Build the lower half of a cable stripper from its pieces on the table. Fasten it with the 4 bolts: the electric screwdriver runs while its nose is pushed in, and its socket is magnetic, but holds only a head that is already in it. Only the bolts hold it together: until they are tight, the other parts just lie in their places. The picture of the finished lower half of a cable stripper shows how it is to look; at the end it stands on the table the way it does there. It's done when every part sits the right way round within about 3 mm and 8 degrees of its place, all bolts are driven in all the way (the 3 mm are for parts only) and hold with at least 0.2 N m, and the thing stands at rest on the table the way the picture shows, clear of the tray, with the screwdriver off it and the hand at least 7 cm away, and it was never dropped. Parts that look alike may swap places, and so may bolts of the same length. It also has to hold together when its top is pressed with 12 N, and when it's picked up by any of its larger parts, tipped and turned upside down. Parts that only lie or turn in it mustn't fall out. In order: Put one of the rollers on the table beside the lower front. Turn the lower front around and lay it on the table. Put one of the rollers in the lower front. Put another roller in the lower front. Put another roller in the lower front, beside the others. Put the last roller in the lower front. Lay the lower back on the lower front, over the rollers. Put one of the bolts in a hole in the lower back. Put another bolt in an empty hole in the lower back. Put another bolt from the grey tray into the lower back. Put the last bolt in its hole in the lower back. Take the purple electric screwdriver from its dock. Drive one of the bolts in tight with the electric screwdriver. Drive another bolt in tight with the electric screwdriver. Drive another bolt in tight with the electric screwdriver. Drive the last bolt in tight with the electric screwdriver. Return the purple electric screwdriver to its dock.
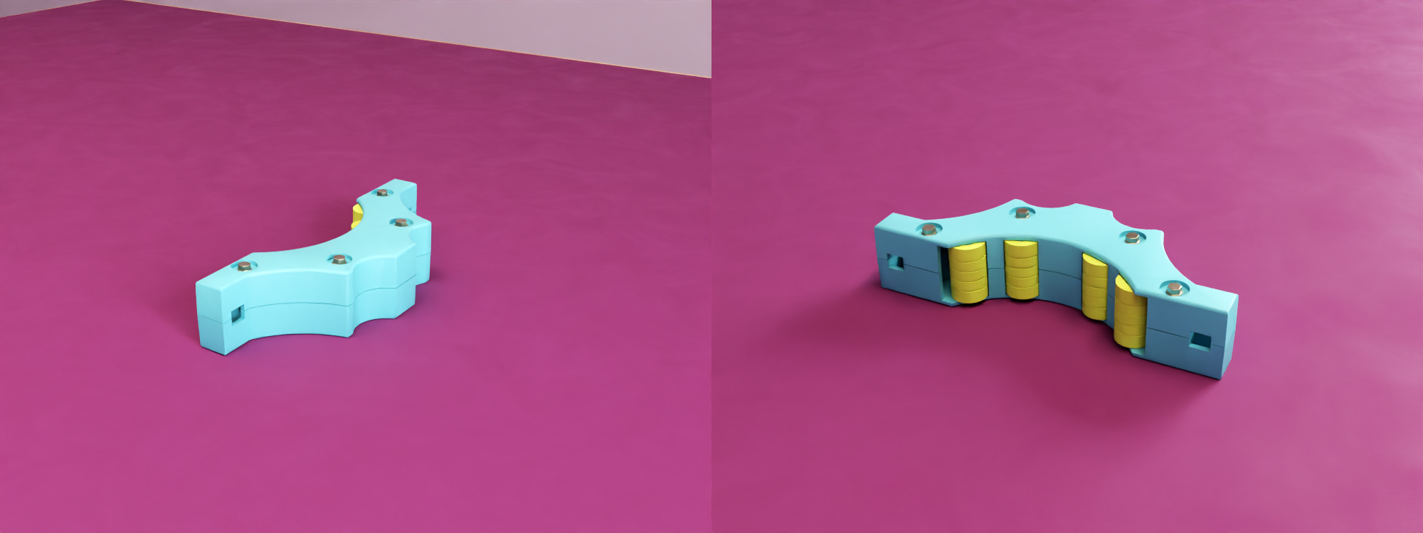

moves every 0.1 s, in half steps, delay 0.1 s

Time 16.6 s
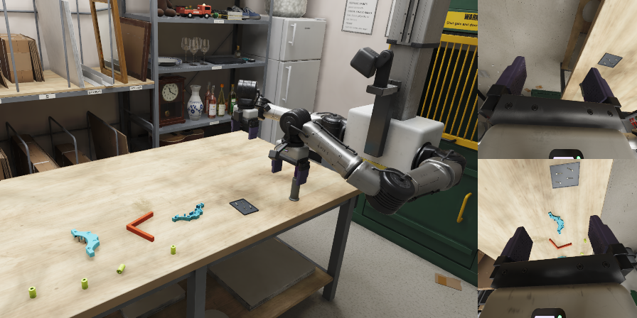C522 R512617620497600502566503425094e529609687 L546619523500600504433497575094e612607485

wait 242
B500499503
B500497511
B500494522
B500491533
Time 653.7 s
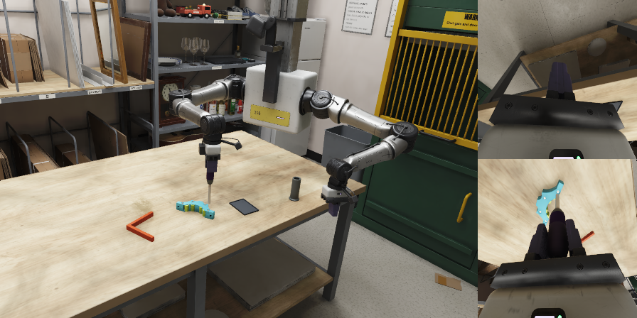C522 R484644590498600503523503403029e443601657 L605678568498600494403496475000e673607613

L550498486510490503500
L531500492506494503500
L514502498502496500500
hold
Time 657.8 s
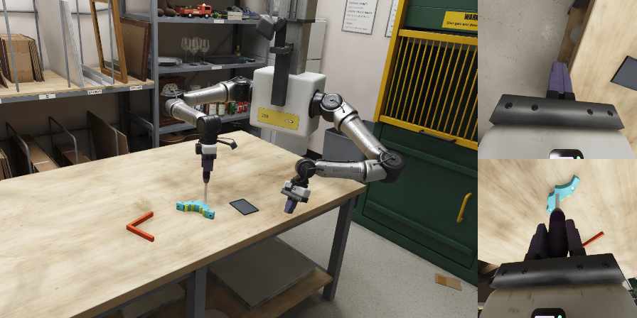C522 R480648600498600503525503403029e433604664 L555679572468591475430495571000e653633588

L391500520490546517500
L390500522492546517500
L392500525494546517500
L392500525496546518500
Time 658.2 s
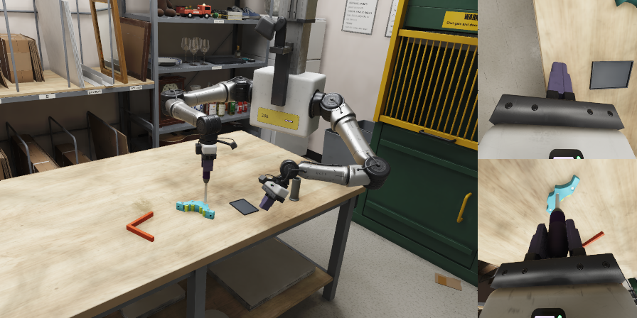C522 R480648600498600503525503403029e433604664 L532679577450585482459495591000e638638584

L392500523496546518500e425504484
L394500525498546518500
L396498525500546518500
L396498527502546518500
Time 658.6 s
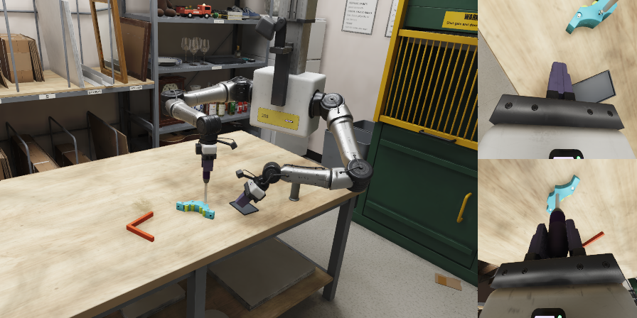C522 R480648600498600503525503403029e433604664 L509679583436577500494495600000e621640581

L398500527504544519500
L402502522504542517500
L417510520504536515500
L437516516504528513500
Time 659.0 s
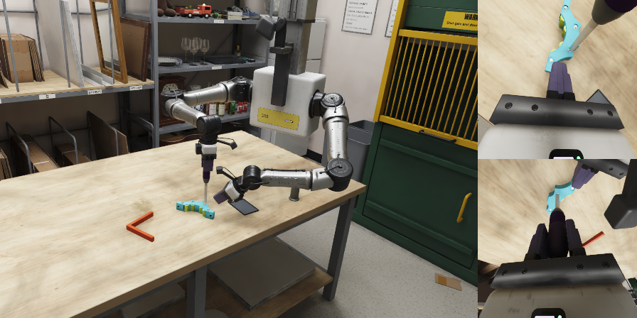C522 R480648600498600503525503403029e433604664 L487679589431568524528495596000e601640581

L462520513503518506500
L485518506502508502500
L498516502
hold
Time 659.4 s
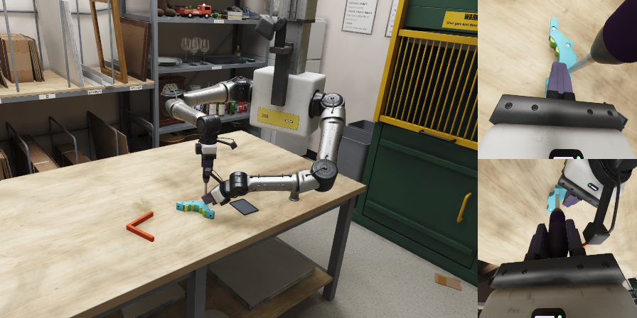C522 R480648600498600503525503403029e433604664 L478682592431563536542495590000e591644585

hold
hold
hold
hold
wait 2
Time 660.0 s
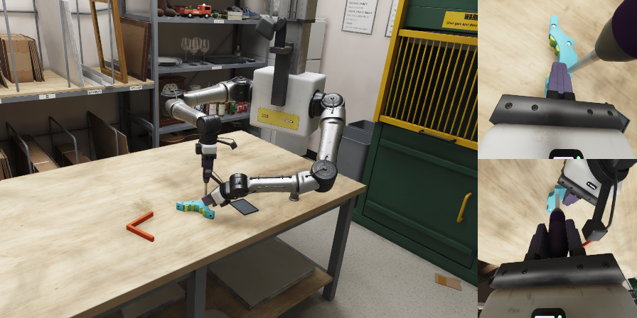C522 R480648600498600503525503403029e433604664 L478683592431563536542495591000e591645585

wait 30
L498504500
L498508500
R498500500 L500510502
L500508502
R498500502 L502508500
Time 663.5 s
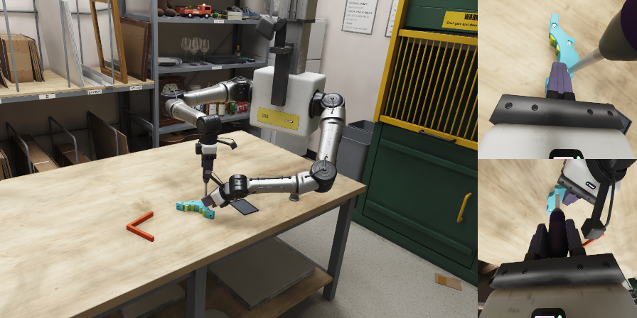C522 R480648600498600503525503403029e433604664 L478684592431563536542495590000e591645585

R496500501 L502506498
R496502499 L502506498
R496502498 L500506498
R496500499 L500506500
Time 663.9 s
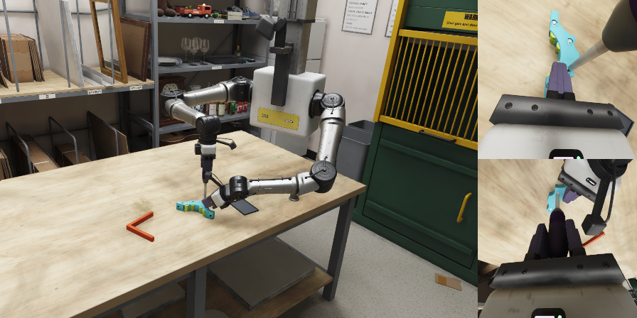C522 R479648600498600503525503403029e433604664 L478686592431563536542495591000e591646586

R496500501 L500504502
L500506502
L502508500
L506512501500500500500
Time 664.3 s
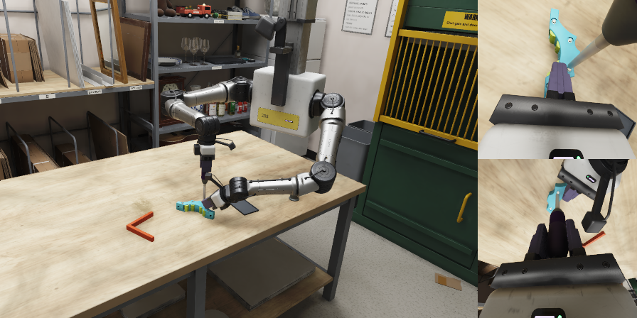C522 R478649600498600503525503403029e433604665 L478687592431563536542495591000e591647586

L508514503
hold
hold
hold
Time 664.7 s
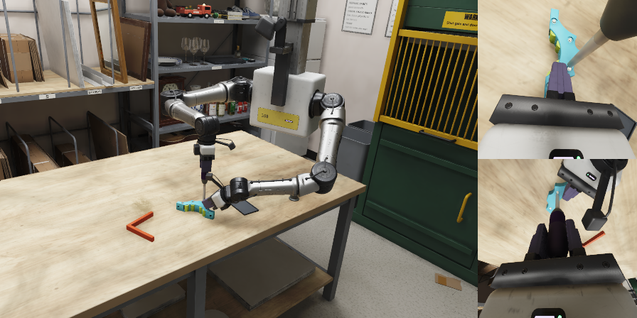C522 R478649600498600503525503403029e433604665 L479687592430562535542496591000e592647586

hold
hold
L503516504
hold
L503518504
hold
L506518503
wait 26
R504500501
R506500501
R508502501
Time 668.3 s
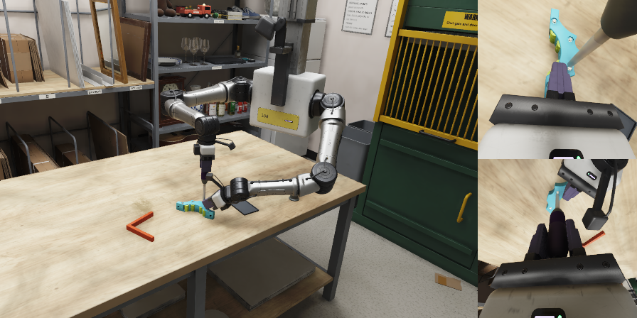C522 R478649600498600503525503403029e433604665 L479687592430562536542496591000e592647586

R510502501
hold
R501502506
R497502508
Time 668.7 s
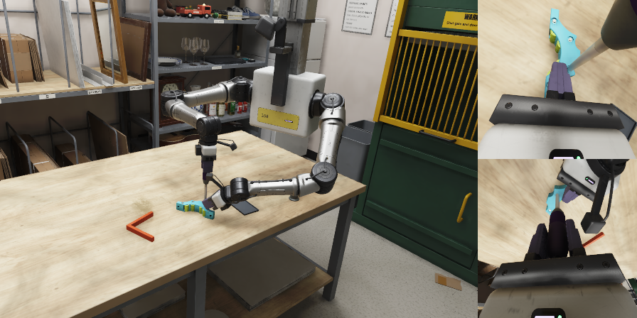C522 R480649600498600503525503403029e433604664 L479687592430562536542496591000e592647586

R496502503
hold
R500502498
R502502496
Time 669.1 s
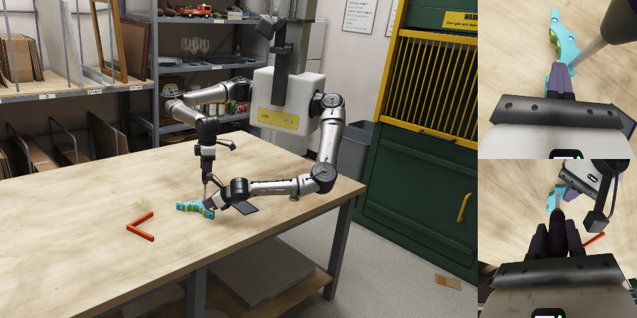C522 R479649600498600503525503403029e433605665 L479687592430562535542496591000e592647586

R504502499
R506502503
hold
R501502506
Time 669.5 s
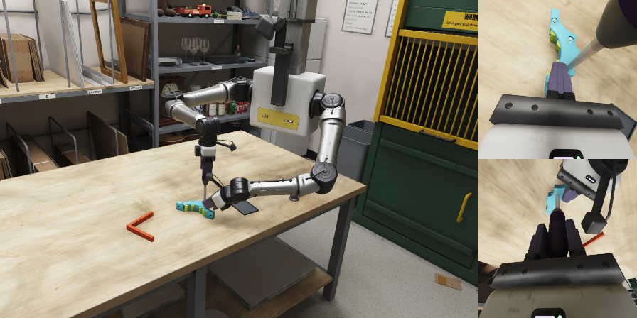C522 R479650599498600503525503403029e433605664 L479687592430562535542496591000e592647586

hold
R499500504
R500500502
R500500500
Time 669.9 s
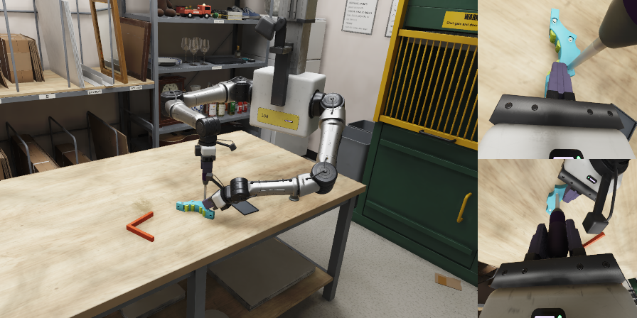C522 R479650600498600503525503403029e433605665 L479687592430562535542496591000e592647586

hold
hold
R502500502
hold
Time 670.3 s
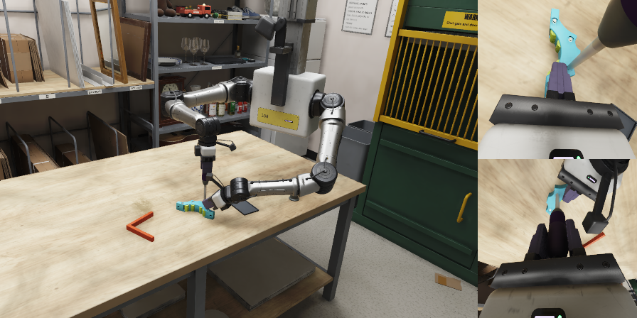C522 R479650600498600503525503403029e433605664 L479687592430562535542496591000e592647586

hold
hold
Re502522500
Le498500502
hold
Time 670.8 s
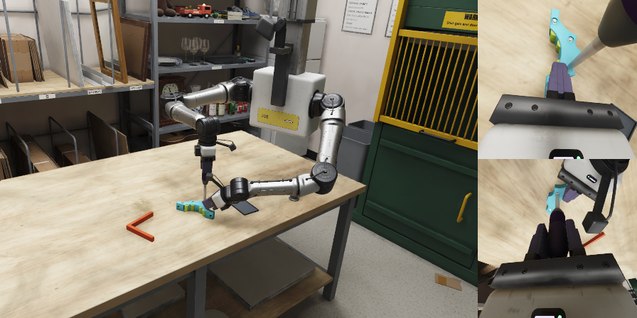C522 R479650600498600503525503403029e433607665 L479687592430562535542496591000e592648586

hold
hold
hold
R502502502
hold
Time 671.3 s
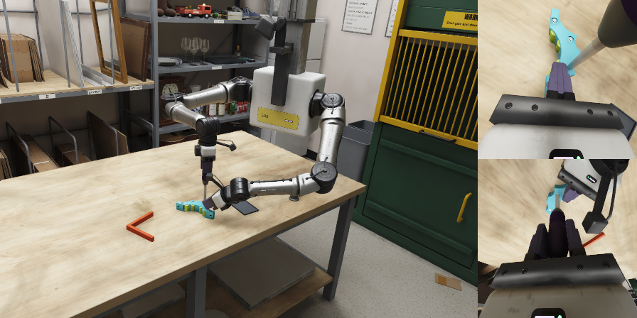C522 R479650600498600503525503403029e433607665 L479687592430562536542496591000e592647586

hold
hold
hold
hold
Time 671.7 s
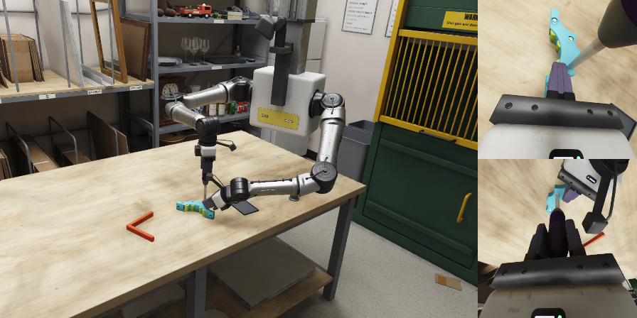C522 R479650600498600503525503403029e433607665 L479687592430562536542496591000e592647586

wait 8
R502504502
R502508502
R502512502
R501512504
hold
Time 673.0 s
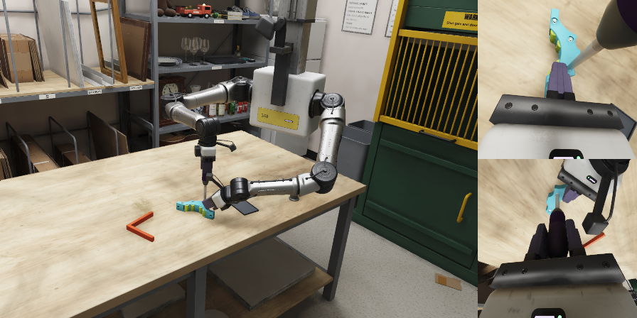C522 R479650600498600503525503403029e433608665 L479687592430562536542496591000e592647586

R503512504
R504512502
R502512502
hold
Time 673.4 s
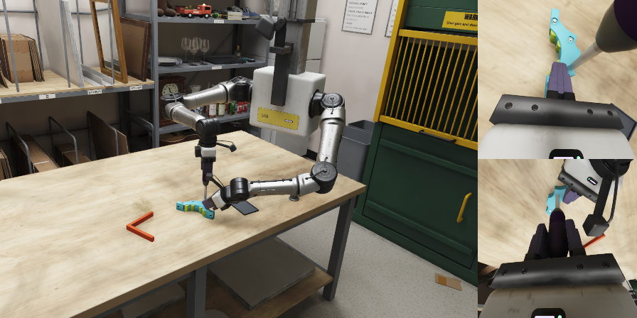C522 R479651600498600503525503403029e433608665 L479687592430562536542496591000e592647586

R502512502
hold
R501512504
R501512504
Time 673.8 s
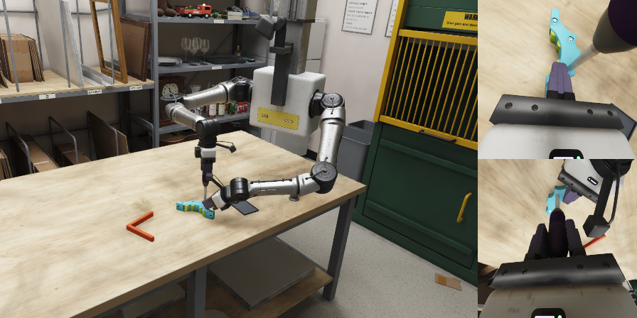C522 R479651600498600503525503403029e434608665 L479687592430562536542496591000e592647586

hold
R502514502
hold
hold
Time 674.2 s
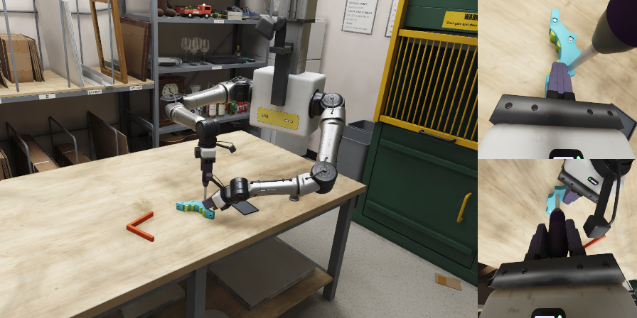C522 R479652600498600503525503403029e434608665 L479687592430562536542496591000e592647586

R501514504
hold
R501514504
hold
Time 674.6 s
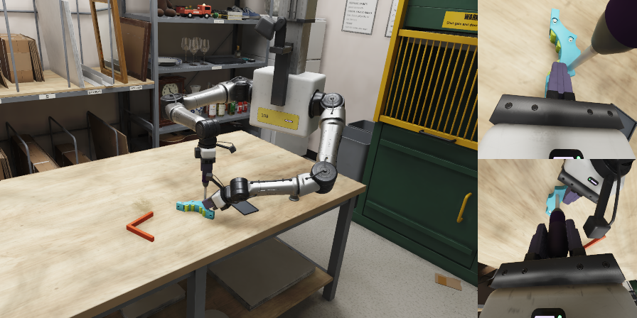C522 R479652600498600503525504403029e434609665 L479687592430562536542496591000e592647586

hold
R501514504
hold
R501514504
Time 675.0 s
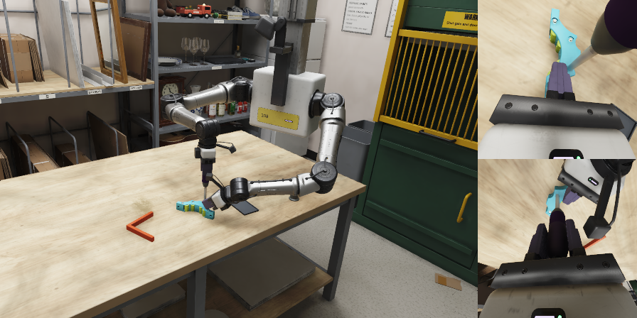C522 R479652600498600503525503403029e434609665 L479687592430562536542496591000e592647586

hold
R501514504
hold
R501516504
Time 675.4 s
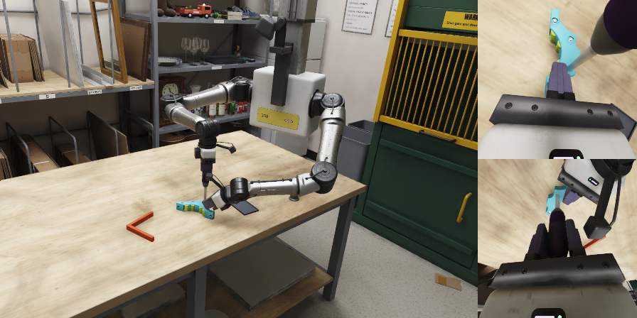C522 R479652600498600503525503403029e433609665 L479687592430562536542496591000e592647586

hold
hold
R501514504
hold
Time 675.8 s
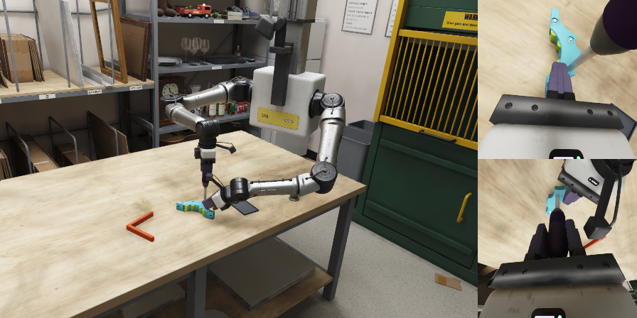C522 R479652600498600503525503403029e433609665 L479687592430562536542496591000e592647586

hold
R501514504
hold
hold
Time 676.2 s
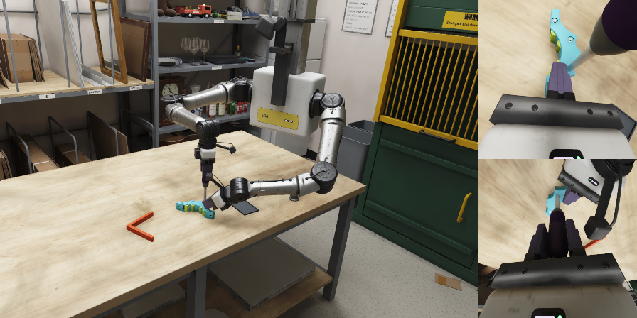C522 R479653600498600503525503403029e433609665 L479687592430562536542496591000e592647586

R501514504
hold
R501516504
hold
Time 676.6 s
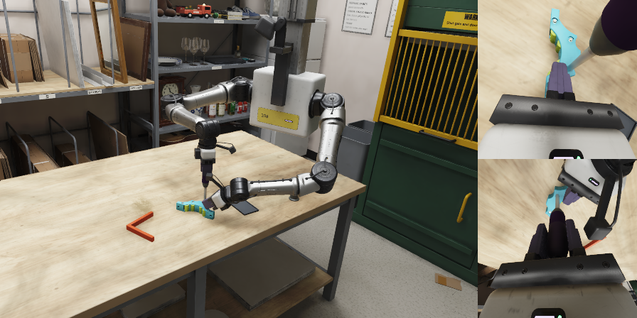C522 R479653600498600503525503403029e433609665 L479687592430562536542496591000e592647586

hold
hold
hold
hold
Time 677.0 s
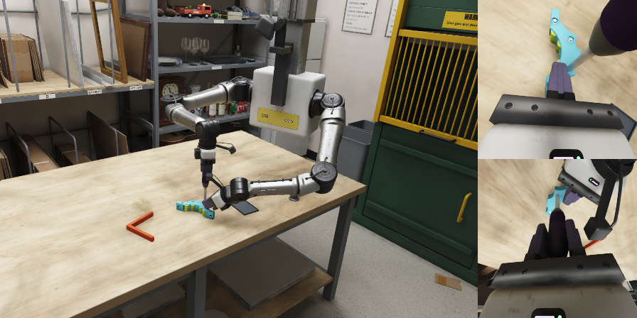C522 R479653600498600503525503403029e433609665 L479687592430562536542496591000e592647586

hold
hold
hold
R501514504
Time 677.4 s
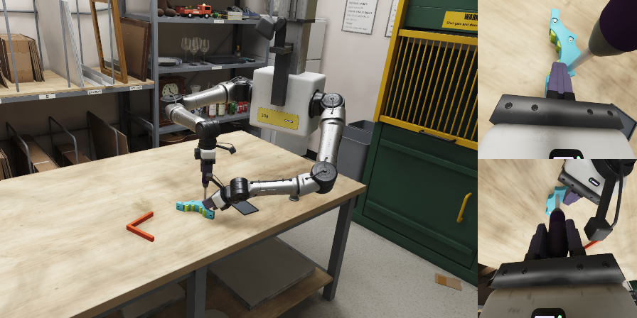C522 R479653600498600503525503403029e433609665 L479687592430562536542496591000e592647586

hold
hold
hold
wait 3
Re506534503
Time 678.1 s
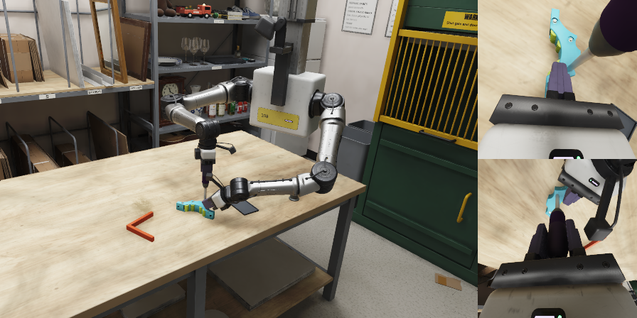C522 R479653600498600503525503403029e433609665 L479687592430562536542496591000e592647586

hold
hold
hold
hold
